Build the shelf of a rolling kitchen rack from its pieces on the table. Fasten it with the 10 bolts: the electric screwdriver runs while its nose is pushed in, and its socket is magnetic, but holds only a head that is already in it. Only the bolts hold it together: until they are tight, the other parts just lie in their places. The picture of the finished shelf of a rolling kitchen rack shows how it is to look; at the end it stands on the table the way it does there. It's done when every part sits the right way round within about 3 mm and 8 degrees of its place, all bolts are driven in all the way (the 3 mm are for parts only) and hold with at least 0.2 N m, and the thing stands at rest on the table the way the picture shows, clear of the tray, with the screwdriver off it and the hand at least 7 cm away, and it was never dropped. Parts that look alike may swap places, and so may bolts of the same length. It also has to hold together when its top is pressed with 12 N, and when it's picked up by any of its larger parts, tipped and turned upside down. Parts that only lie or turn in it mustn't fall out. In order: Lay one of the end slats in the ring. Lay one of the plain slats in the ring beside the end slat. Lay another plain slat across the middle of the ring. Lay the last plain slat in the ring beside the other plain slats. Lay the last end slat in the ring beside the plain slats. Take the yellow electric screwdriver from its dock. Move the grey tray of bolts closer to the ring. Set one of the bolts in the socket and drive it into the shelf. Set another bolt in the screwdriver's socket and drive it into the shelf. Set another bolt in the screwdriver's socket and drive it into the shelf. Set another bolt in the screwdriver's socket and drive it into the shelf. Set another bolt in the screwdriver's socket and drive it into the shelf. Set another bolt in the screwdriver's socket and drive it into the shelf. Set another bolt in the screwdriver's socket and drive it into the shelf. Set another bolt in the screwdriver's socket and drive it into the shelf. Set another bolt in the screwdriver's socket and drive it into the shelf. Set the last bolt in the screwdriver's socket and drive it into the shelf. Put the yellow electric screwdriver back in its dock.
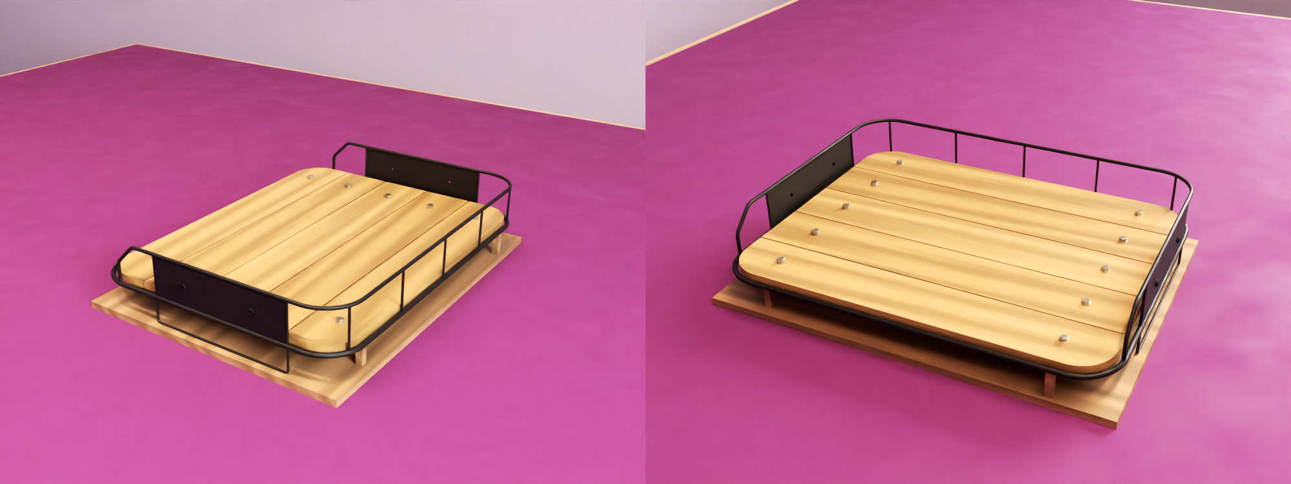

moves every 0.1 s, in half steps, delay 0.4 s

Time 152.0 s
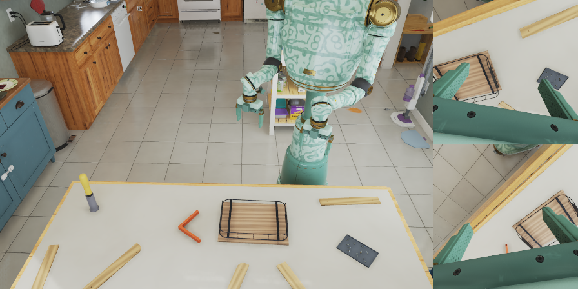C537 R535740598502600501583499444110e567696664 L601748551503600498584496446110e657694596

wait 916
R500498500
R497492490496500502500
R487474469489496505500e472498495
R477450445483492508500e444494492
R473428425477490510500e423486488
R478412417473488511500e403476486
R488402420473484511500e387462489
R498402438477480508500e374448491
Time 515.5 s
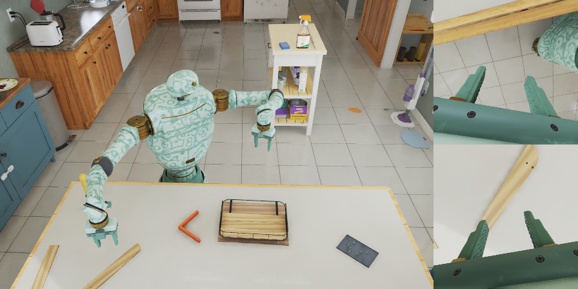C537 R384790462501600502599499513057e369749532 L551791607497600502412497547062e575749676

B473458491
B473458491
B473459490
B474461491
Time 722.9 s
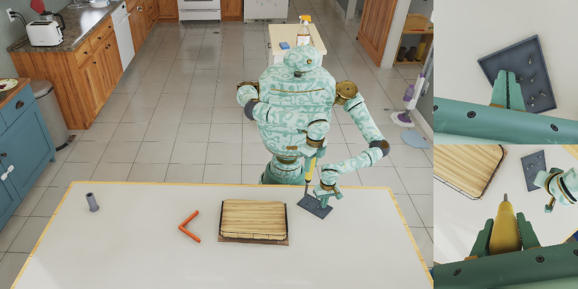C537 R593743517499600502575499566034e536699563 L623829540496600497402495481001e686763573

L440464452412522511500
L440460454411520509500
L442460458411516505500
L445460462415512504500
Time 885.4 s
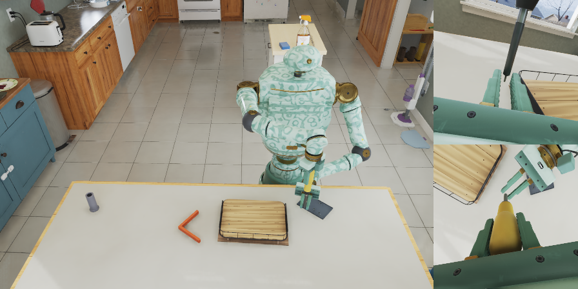C537 R594760517499600502575499566034e534712560 L591801512464505407407498536016e675785593

R413494505 L538532542542512446500
R401504506 L540540538550518439494
R397510508 L542540540555524437500
R397510510 L542538542554530439500
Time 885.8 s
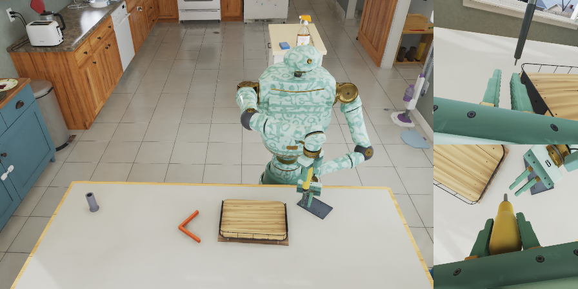C537 R590755517499600502575499566034e530710560 L595802518465515408407503536016e680785594

R394510512 L544536543556536443500
R394512512 L544534543558538447500
R395512508 L546530543559540454500
R395510506 L546526543560544460497
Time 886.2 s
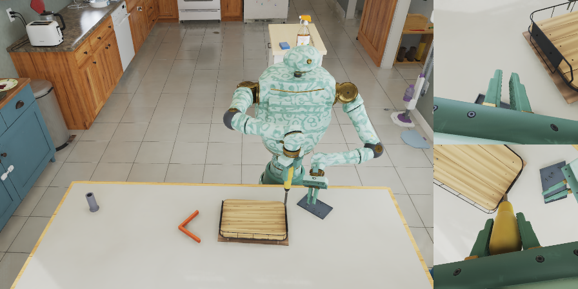C537 R569756518500600502575499566034e511711563 L603812527470559425420527553013e689777589

R399510506 L544522543560544466507
R399510508 L534520538551534475500
R399506508 L520518524531520487500
R403508508 L509514513515510495500
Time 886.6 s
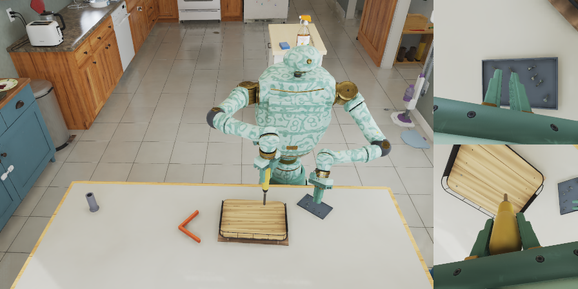C537 R549758520500600502575499566034e493714571 L612820536483590459447526580013e691766579

R415516508
R437526506 L502502502502500498500
R469538505
R492540503
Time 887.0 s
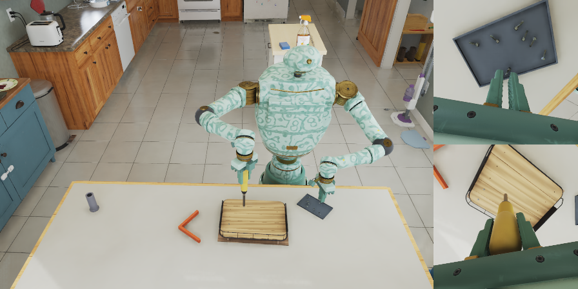C537 R523761521500600502575499566034e480717580 L620827546498600501477498597010e689761573

R500534504
R502522502
R502508502
hold
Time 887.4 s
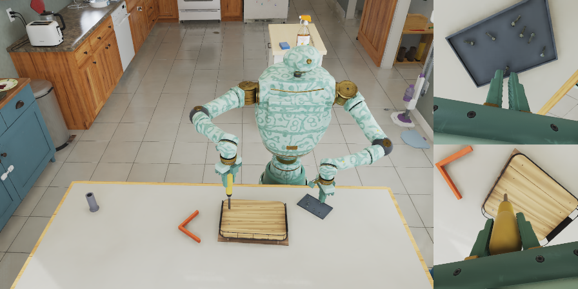C537 R509768522500600502575499566034e474721586 L620828547499600504479496598010e689761573

hold
hold
hold
hold
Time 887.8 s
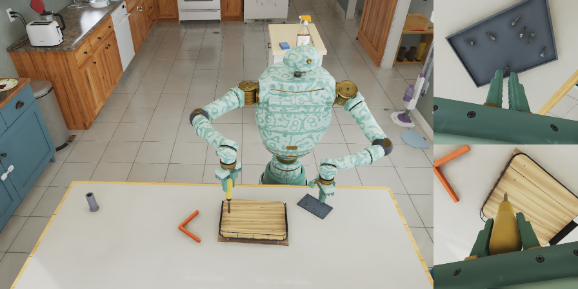C537 R509774522500600502575499566034e474724586 L620828547499600504478496598010e688761573

hold
hold
hold
hold
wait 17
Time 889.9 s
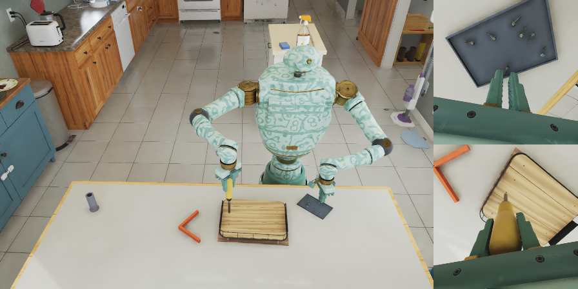C537 R509773522500600502575499566034e474724586 L620828547499600504478496598010e688761573

hold
hold
hold
hold
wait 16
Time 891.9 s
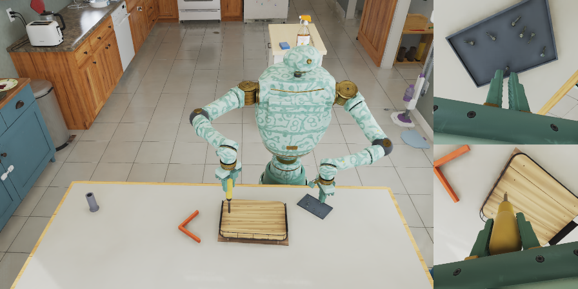C537 R509773522500600502575499566034e474724586 L620828547499600504478496598010e688761573

hold
hold
hold
hold
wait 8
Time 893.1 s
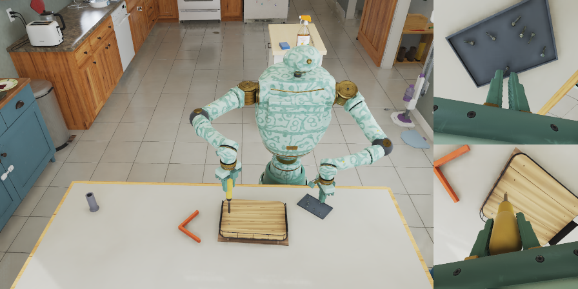C537 R509773522500600502575499566034e474724586 L620828547499600504478496598010e688761573

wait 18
R500502502
R500508502
R502510502
R502508502
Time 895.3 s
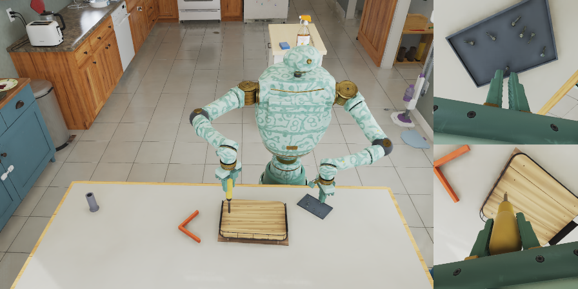C537 R509773522500600502575499566034e474724586 L620828547499600504478496598010e688761573

R502510504
R502510504
R500510502
R500510502
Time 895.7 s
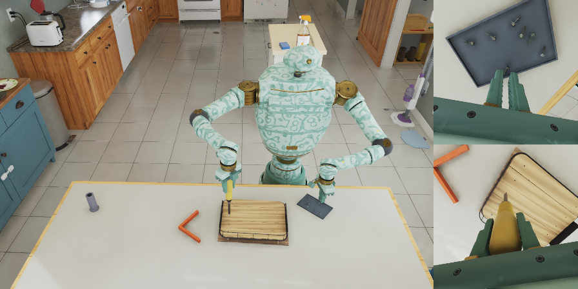C537 R509775522500600502575499566034e474725586 L620828547499600504478496598010e688761573

R502510502
R502508502
R502508502
R500510504
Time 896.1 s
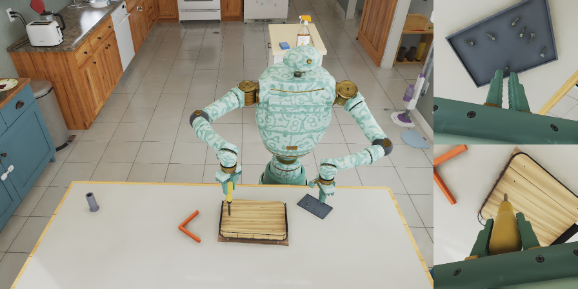C537 R509779523500600502575499566034e474726587 L620828547499600504478496598010e688761573

R500508502
R500508502
hold
hold
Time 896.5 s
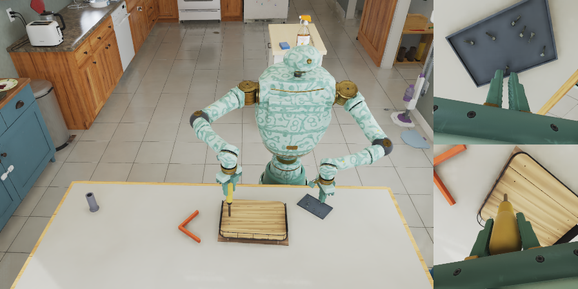C537 R509781523499600502575499566034e474727587 L620828547499600504478496598010e688761573

hold
hold
Re500512502
R500508502
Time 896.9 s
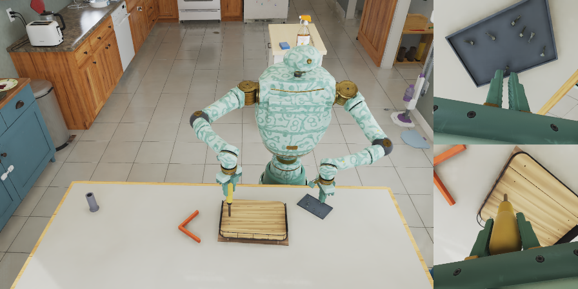C537 R509781523499600502575499566034e474728587 L620828547499600504478496598010e688761573

R500510502
hold
R502508502
R502510502 L496502498
